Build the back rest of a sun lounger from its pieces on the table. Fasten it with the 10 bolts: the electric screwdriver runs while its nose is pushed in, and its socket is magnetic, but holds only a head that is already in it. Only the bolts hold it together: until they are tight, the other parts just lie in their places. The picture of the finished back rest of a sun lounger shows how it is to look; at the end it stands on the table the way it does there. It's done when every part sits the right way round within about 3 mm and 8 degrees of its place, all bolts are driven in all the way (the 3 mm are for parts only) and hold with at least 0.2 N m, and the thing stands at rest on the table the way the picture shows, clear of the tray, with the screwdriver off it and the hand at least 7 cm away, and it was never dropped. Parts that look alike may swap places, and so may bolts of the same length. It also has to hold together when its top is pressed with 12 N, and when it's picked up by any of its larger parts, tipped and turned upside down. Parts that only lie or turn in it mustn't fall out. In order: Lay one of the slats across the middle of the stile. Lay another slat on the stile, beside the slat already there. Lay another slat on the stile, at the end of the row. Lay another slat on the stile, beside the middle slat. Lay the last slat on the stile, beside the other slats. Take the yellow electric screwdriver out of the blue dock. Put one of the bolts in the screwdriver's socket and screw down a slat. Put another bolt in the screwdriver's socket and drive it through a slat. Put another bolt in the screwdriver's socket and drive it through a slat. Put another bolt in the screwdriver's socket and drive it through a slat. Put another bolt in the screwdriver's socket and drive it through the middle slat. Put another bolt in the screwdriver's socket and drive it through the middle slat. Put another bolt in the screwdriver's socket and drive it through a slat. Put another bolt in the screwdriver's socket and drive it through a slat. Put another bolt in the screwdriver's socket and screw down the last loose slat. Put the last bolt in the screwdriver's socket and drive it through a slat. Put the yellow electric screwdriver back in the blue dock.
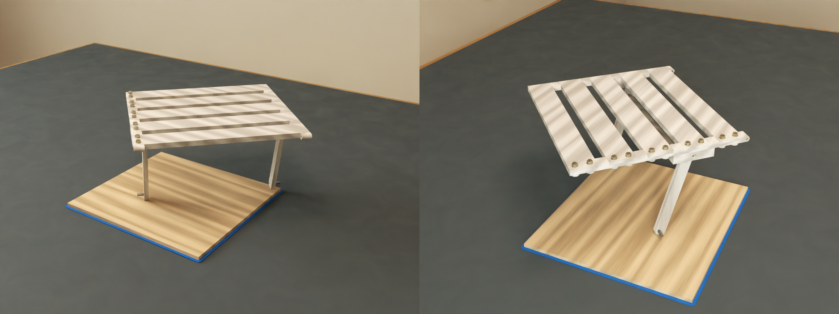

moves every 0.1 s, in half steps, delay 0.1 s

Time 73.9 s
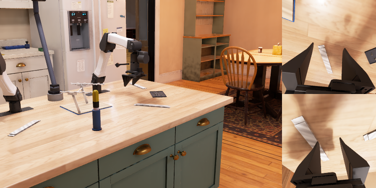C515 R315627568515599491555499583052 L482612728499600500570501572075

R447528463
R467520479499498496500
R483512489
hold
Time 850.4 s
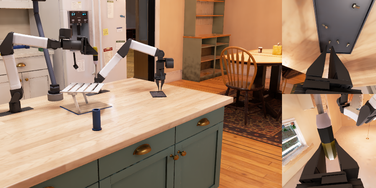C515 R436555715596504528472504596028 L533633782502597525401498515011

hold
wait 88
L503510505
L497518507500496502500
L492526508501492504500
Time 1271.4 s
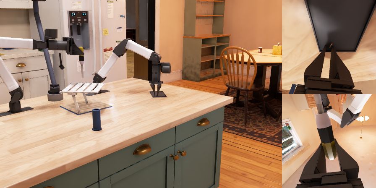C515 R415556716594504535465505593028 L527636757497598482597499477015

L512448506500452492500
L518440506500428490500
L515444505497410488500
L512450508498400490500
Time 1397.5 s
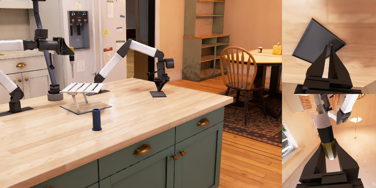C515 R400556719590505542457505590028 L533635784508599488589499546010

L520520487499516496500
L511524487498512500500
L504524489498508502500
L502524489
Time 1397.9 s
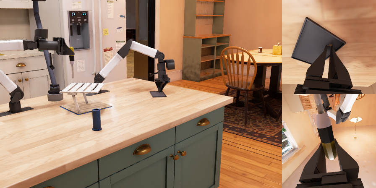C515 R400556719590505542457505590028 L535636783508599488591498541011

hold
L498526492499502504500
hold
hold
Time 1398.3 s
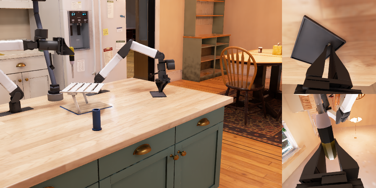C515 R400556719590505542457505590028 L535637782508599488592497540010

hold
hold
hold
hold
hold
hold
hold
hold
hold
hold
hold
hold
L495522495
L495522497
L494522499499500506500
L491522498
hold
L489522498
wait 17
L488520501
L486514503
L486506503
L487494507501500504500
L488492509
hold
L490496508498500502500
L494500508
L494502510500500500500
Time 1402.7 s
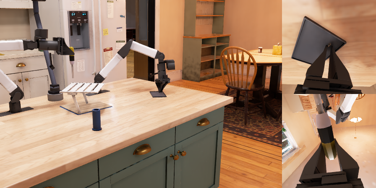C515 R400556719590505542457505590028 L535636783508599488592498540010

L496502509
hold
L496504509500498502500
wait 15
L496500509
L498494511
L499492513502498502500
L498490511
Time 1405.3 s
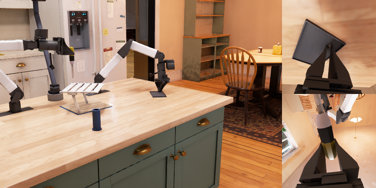C515 R400556719590505542457505590028 L535636784508599488591498541010

L497508505
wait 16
L497502505
L499488506502500498500
L500476508
L498466509
L498458511502500498513
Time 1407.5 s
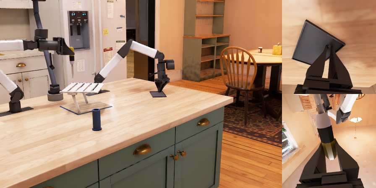C515 R400556719590505542457505590028 L534636784507599488591498541010

L505450511501500494500
L507448511
L506454507
L503466505
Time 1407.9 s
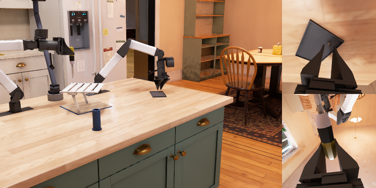C515 R400556719590505542457505590028 L533631785507599488591498541023

L503476505
hold
hold
hold
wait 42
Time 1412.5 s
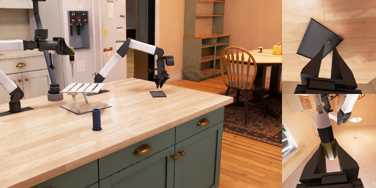C515 R400556719590505542457505590028 L533629785507599488591498541023

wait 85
L503486503
L502498498500504498500
L500512490500506500500
L499524486500508500500
L498530480498508502487
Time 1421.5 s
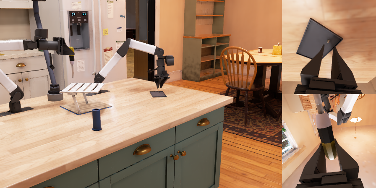C515 R400556719590505542457505590028 L534630785508599488592498540023

L497528478498508502500
L498524480498508502500
L495524487
hold
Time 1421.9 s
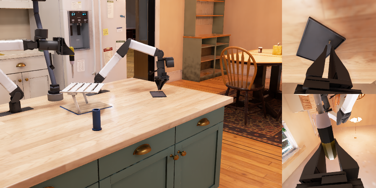C515 R400556719590505542457505590028 L534632782508599488593497536010

hold
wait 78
L499512494
hold
hold
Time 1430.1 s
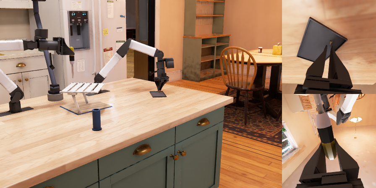C515 R400556719590505542457505590028 L533633782507599488593498536010

L499512494
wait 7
L499514494
L499518494498500502500
L498524492498498502500
L498528492498496502500
L498530492
L499528494
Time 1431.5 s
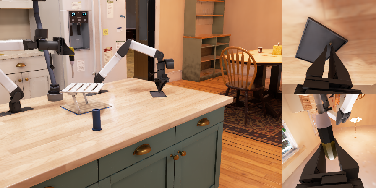C515 R400556719590505542457505590028 L534635782508599488593498537010

L497526495
hold
L497518495
hold
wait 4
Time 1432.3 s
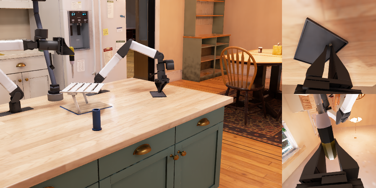C515 R400556719590505542457505590028 L534637782508599488593497538010

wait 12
L498518498
L498518500
L498518500
L498518498
L497518497500500502489
hold
L496518499
L494518499499500504500
hold
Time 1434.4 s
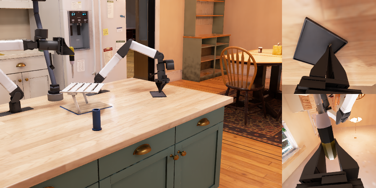C515 R400556719590505542457505590028 L534637782508599488593497538001

L495506497
L495490497
L498476498500500502500
L504466499500500498500
L508472500499500496500
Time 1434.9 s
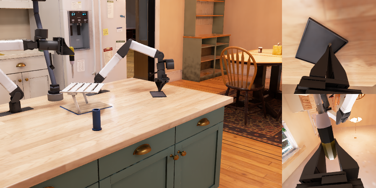C515 R400556719590505542457505590028 L534634782507599488593498538001

L506478499
hold
hold
hold
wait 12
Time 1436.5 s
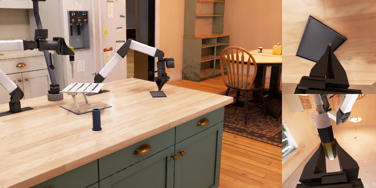C515 R400556719590505542457505590028 L534633782507599488593498538001

hold
hold
hold
hold
hold
hold
hold
hold
hold
hold
hold
L504488499499500496500
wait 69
R505452503507498484500 L497488497500498498500
R516440507508496482500 L481486490501494504500
R534432515510492481500 L459480481501484512500
R555426527512486479500 L431470466502474520500
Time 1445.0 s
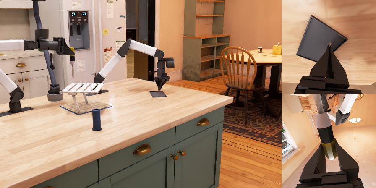C515 R401557719590506544456505590028 L533632781506599488592499540001

R573426535511478477500 L412464454502466526500
R585432540507474478500 L398460447503460530500
R595444538505472476500 L394462446503456532500
R598458533503470477500 L390462447504454534500
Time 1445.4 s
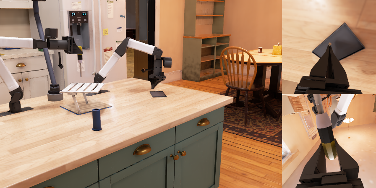C515 R413555725584504555445504584028 L518628774492599489581513558001

R598470527501470477500 L388466447504452534500
R595480522498472480500 L386470448504452534500
R584480516498474480500 L388474447504454536500
R568474511500480480500 L388476447504454538500
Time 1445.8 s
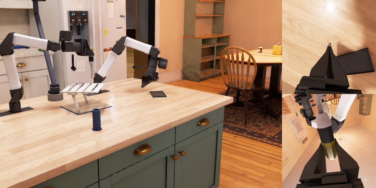C515 R429559730573504568431506573028 L500623765475596487557525578001

R548466506501486479500 L389478445504454538500
L390480447504452538500
R516450500 L392482446504452538500
L394482446504452538500
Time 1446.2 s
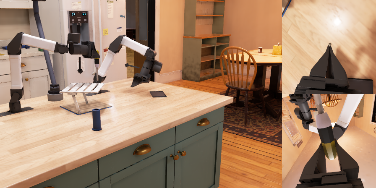C515 R436563732567505574426506567028 L480620755457588479522533592001

L395480444504454538500
L395480444505454540500
L395482444505454540500
L395482444507454541500
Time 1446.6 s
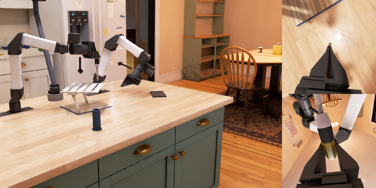C515 R436563732567505574426506567028 L464618747446578470492531595001

L397482443507454541500
L398480449505454542500
L399478453505454542500
L402476454506456544500
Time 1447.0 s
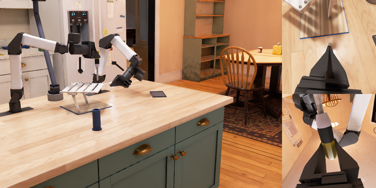C515 R436563732567505574426506567028 L447615738438565457460521589001

L411478459505460540500
L429482469504470534500
L450484480501480524500
L471490490
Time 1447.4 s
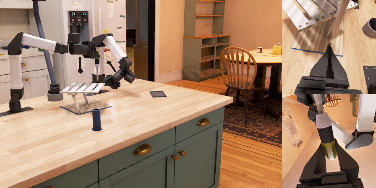C515 R436563732567505574426506567028 L433612731436553445438506578001

L485494495499496506500
hold
hold
hold
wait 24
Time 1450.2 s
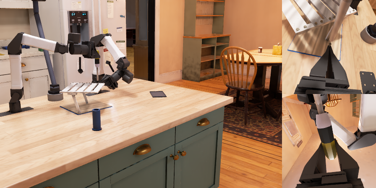C515 R436562732567505574426506567028 L431611730435551443436503576001

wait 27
L498492498
R506448501 L500482498
R506450501502498481500 L500476498
L501474496498500498500
R506452501 L503476493
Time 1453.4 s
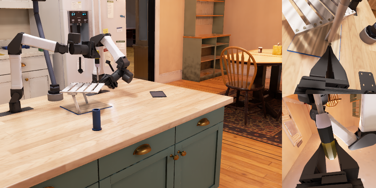C515 R436562732567505574426507567028 L430610730435551443435502576001

L503480493
R504460501503500485500 L501484494
R504470501504500489500 L499484494
R504478499502498491500 L499482494497498503500
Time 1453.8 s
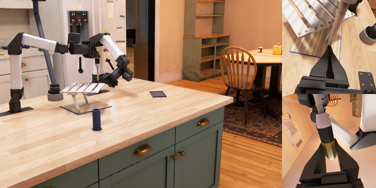C515 R436562732567505574426507567028 L431608730436551443436504576001

R502486502501496494500 L501482494
R504488501499492496500 L501482494494498501500
R504490499499492496500
R500486502501494496500
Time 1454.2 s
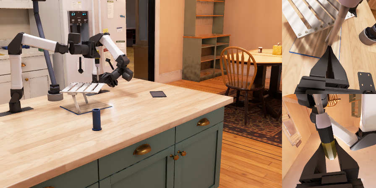C515 R436562732566505575425507566028 L431608730436551443435503576001

R497482505503502495500
R495480505
hold
R495480503503500493500
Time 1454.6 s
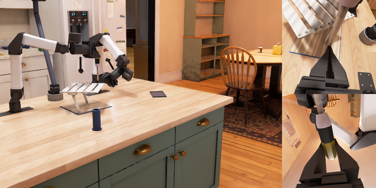C515 R436562732565505576424506565028 L431607730436551443435504576001

hold
R495480503
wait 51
R497482503
R502482502500496492500 L501482494
R504484501501494494500
R505488503501490494500 L499480494494498501500
R505492503499490496500 L501478494492498502500
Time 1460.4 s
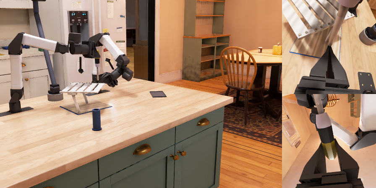C515 R436562732565505576424507565028 L431607730436551443435504576001

R505496503500490498500
R505498503 L499480494
R504498501500496498500
hold
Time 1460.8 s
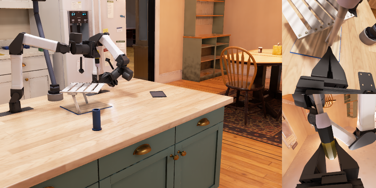C515 R436562732561505579421507561028 L430607730436551443435505576000

hold
hold
hold
hold
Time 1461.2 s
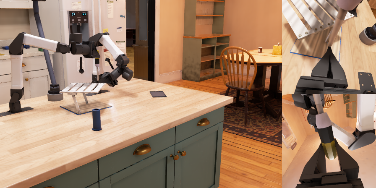C515 R435562732561505579420507560028 L430607730436551443435505576000

hold
hold
hold
hold
